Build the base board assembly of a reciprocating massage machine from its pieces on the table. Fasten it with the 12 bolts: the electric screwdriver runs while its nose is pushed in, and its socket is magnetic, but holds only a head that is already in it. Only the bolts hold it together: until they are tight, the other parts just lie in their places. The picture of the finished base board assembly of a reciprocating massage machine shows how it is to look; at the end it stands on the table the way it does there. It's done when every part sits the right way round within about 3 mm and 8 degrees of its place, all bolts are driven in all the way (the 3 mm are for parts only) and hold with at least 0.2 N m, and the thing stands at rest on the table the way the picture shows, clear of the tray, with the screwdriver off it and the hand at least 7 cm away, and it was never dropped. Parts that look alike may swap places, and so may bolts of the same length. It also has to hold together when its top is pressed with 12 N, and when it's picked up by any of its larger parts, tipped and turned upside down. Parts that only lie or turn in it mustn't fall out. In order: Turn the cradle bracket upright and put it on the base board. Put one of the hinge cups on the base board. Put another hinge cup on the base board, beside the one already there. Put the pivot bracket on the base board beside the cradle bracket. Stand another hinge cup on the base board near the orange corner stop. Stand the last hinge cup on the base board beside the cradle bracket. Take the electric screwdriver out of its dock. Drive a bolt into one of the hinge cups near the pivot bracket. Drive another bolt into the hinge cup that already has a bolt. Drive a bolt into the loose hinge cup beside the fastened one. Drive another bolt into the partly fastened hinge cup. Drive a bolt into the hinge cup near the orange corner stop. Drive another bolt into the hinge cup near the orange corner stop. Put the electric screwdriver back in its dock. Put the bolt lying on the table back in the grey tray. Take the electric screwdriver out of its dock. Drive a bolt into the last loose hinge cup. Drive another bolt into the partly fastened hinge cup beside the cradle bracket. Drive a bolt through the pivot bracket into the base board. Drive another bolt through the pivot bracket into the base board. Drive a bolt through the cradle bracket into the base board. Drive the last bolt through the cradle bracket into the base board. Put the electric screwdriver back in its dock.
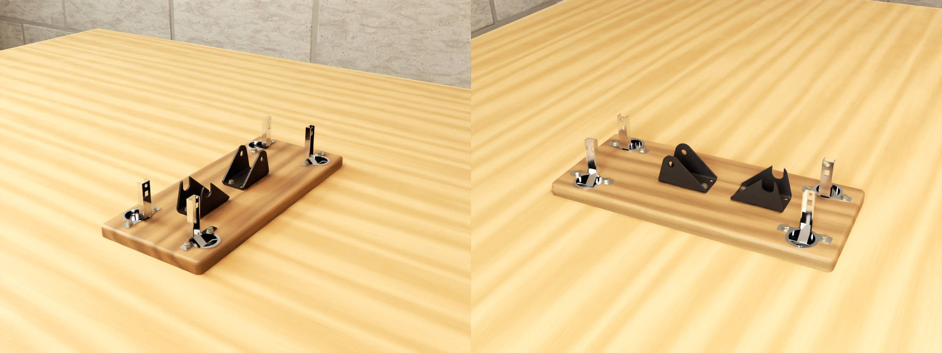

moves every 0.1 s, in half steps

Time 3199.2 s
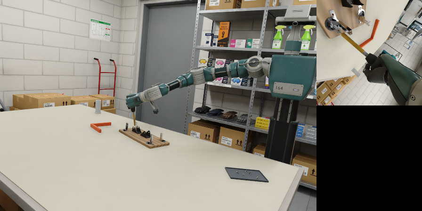C511 R462573624466526590415533458000t535564603i520538568m505536568r491532565l479530563e565520630

hold
hold
hold
Ri501508488m500507490
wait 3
Rr498509487
Ri500508489
Rl499510486
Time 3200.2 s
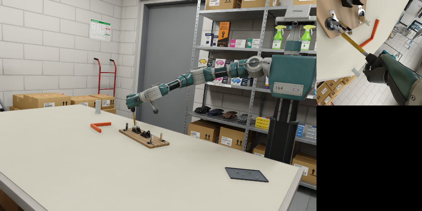C511 R462573624466526590415533458000t535564603i520538568m506536568r491532565l479530563e565520630

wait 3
Rr499509487
hold
hold
Ri501508488
hold
hold
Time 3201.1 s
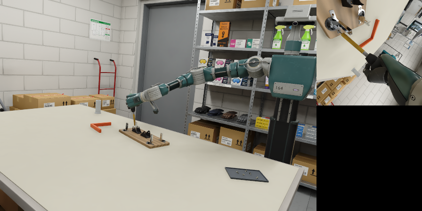C511 R462573624466526590415533458000t535564603i520538568m506536568r491532565l479530563e565520630

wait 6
Rr500509487
Ri502508489l499509485
hold
Rr499509487
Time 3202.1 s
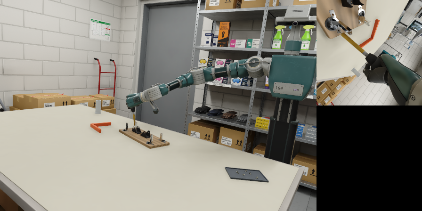C511 R462573624466526590415533458000t535564603i520538568m506536568r491532565l479530563e565520630

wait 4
Ri501508488
hold
hold
Ri500508489
hold
hold
Rl500509485
Rr498509487
hold
hold
hold
Ri501508488r499509487
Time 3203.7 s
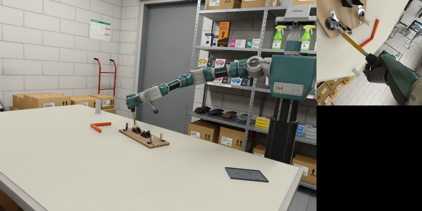C511 R462573624466526590415533458000t535564603i520538568m505536568r490532565l479530563e565520630

Rl499509486
hold
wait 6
Ri502508489
hold
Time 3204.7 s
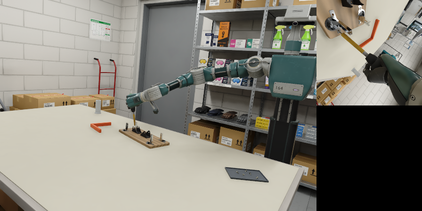C511 R462573624466526590415533458000t535564603i520538568m506536568r491532565l479530563e565520630

hold
Rr499509487
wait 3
Ri501508488
Rm499507491
hold
hold
